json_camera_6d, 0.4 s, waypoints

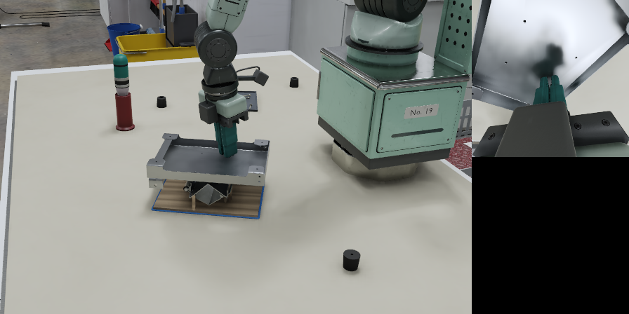R -16 -18 1152, 10 85 52, -62 -36 70, 6. Camera 591, 2 -89 -45
{"arm": {"position": [-0.016, -0.018, 1.152], "rotation": [-0.782, 0.389, -0.487, -0.616, -0.361, 0.700], "gripper": 0.006}}

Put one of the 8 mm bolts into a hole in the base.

{"arm": {"position": [-0.016, -0.016, 1.153], "rotation": [-0.781, 0.389, -0.487, -0.616, -0.361, 0.700], "gripper": 0.000}}
